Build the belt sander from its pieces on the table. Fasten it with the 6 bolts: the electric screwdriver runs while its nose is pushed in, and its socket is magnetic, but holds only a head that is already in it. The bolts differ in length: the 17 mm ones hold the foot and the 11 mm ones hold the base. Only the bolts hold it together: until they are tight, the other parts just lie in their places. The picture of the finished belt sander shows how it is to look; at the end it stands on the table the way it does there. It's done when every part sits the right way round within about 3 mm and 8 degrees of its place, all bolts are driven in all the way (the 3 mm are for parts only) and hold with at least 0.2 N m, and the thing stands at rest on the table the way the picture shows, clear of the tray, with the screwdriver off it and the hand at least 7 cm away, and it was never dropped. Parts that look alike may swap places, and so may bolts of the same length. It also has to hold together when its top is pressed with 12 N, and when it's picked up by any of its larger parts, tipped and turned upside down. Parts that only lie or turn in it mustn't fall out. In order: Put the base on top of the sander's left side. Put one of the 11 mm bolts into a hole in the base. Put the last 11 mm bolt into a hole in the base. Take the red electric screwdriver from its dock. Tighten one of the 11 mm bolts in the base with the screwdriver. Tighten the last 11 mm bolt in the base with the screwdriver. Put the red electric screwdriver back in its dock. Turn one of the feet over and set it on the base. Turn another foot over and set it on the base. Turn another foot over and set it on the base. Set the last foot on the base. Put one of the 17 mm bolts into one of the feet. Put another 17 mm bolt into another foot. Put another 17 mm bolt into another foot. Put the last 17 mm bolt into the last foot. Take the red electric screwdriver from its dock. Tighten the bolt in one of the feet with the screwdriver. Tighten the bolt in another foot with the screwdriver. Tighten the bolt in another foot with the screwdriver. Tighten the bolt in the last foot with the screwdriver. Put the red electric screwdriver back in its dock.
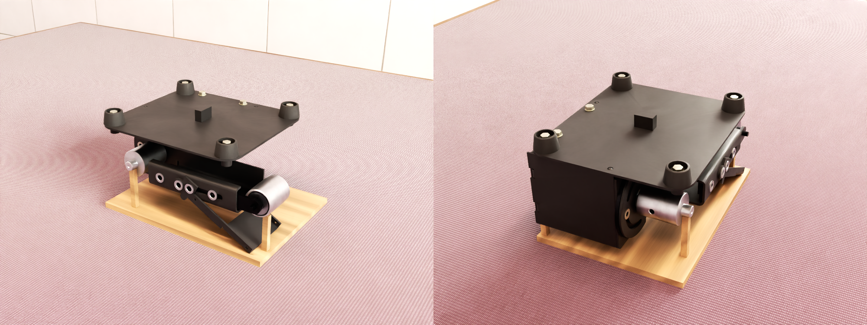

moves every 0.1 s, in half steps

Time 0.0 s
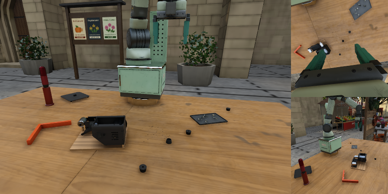C519 R523502403500600500597500477094e498407472

hold
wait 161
R496504497
R491510494502502500500
R479524490504504499500
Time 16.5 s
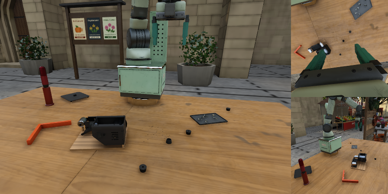C519 R522503403500600500597500477094e498407471

R466538484507504497500
R453554477509506498500
R442566471513508498500
R437570466513508496500
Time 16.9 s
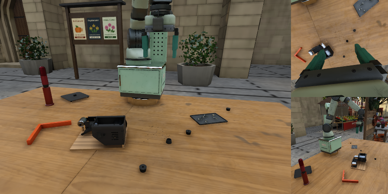C519 R512515397502600508596500472094e498410461

R435570466513508496500
R433572467511508496500
R434570470511508496500
R432568469511508496500
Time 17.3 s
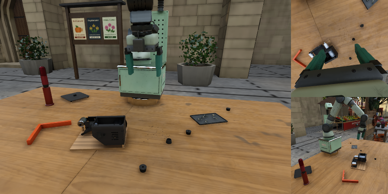C519 R498530391506598516594500467094e495418445

R434566470511508496500
R432568469511508496500
R432566469511508496500
R431566467511508496500
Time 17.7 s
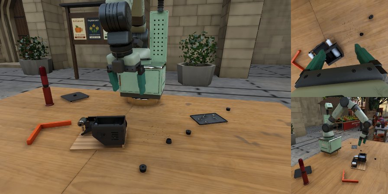C519 R484543384510597524592500461094e488429431

R432566463509508496500
R435560466509506496500
R440550471507506497500
R455536478505504497500
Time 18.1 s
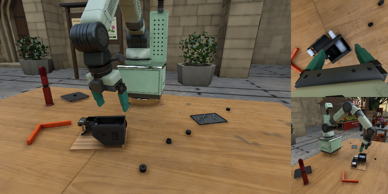C519 R473554378514595529591500458094e479443420

R470522486504502499500
R483512493
hold
hold
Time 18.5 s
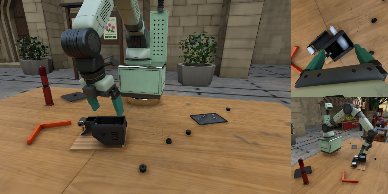C519 R469557376515594531590500457094e477448417

hold
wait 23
R497500506500502500500
R491500515498502500500
R477502528
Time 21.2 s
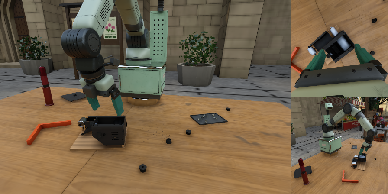C519 R468557378515594530590500456094e476447418

R463502544498502502500
R450504560495504503500
R440508572495504503500
R435510580495504503500
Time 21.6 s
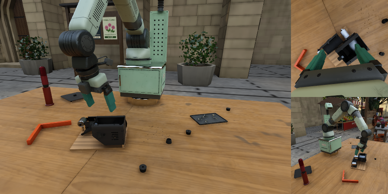C519 R460558387514595528589500454094e471441423

R434508583495504503500
R436508584495504503500
R434508583495504503500
R434508585495504503500
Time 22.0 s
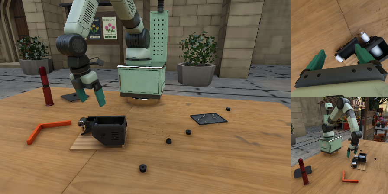C519 R447560404513596524588500452094e463436430

R435508586495506503500
R438510584495506503500
R440512583495504503500
R438510584495504503500
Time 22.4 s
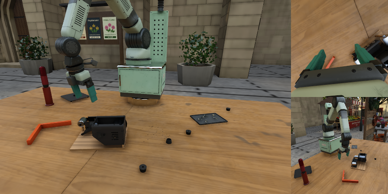C519 R433562421512597520586500448094e454433438

R435508588493506503500
R435508590493506505500
R437510586495506505500
R440512585495506505500
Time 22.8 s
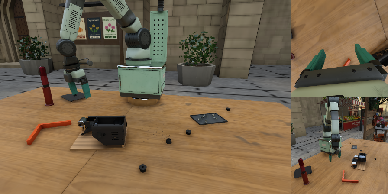C519 R420564439510598515584500446094e443432448

R441512589495506505500
R443510587495504505500
R443510589495504505500
R445510590493506503500
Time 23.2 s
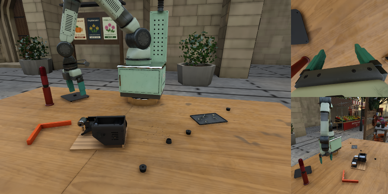C519 R408566457507599511582500442094e432433460

R447510590493506503500
R446510594495506505500
R448512594495504505500
R452512597495504505500
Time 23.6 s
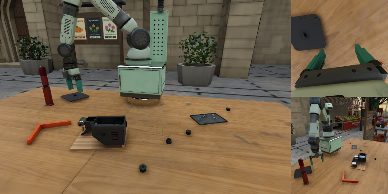C519 R397568476505600506579500439094e423434476

R452508595495506505500
R452508597495506505500
R454510595495504503500
R457512590497504504500
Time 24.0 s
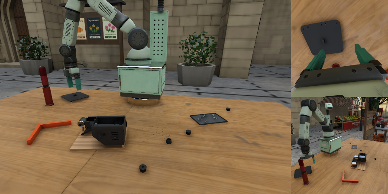C519 R386571498502600502577500436094e418438494

R462508572497504504500
R469506557497504504500
R479504539
R490502519
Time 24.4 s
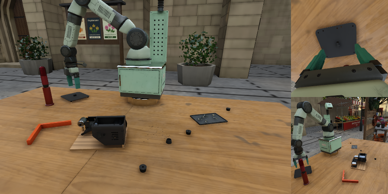C519 R379572510500600500576500435094e416441504

R497502508
hold
R500500500
hold
hold
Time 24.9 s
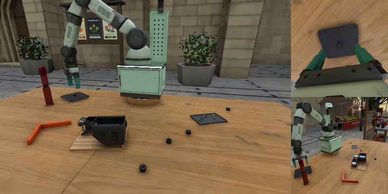C519 R379572511500600500576500434094e416441505

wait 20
R500504500500500500460
R498508500500500500460
R496518497500500500460
R496530497500500500460
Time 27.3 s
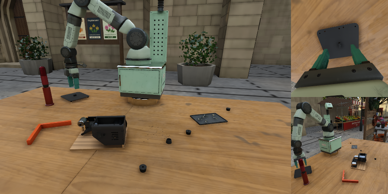C519 R378574511500600500576500434063e415443505

R498544498500500500463
R498552498
R498550498
R500540498
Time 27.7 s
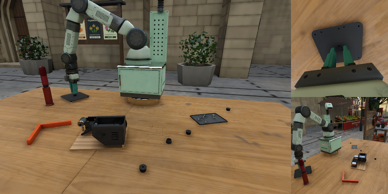C519 R378584510500600500576500434026e410450505

R500526500
R500516500
R500508500
hold
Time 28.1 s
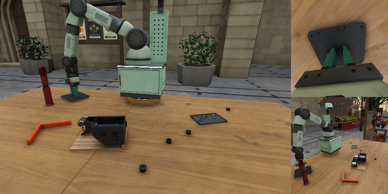C519 R378588510500600500576500434026e409453505

hold
R500500500500500500474
hold
hold
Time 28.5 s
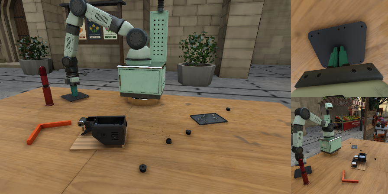C519 R378588510500600500576500434008e409453505

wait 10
R500500500500500500500
hold
hold
hold
hold
hold
hold
hold
hold
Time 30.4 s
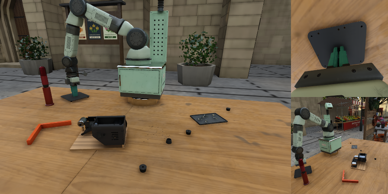C519 R378588510500600500575500434008e409453506

hold
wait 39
R500496500
R500492498
R504478491500504500500
